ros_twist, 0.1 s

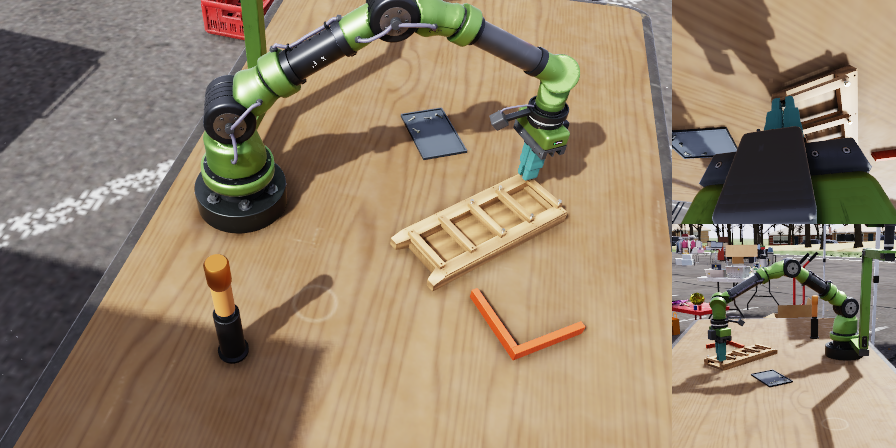R 519 170 50, 0 0 -100, 57 -82 0, 6. Camera 374 -795 888, -16 65 -74, 97 24 1

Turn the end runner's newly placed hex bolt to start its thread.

twist: {linear: {x: 0.000, y: 0.000, z: 0.000}, angular: {x: 0.03, y: -0.02, z: -2.02}}
gripper: {position: 0.005}
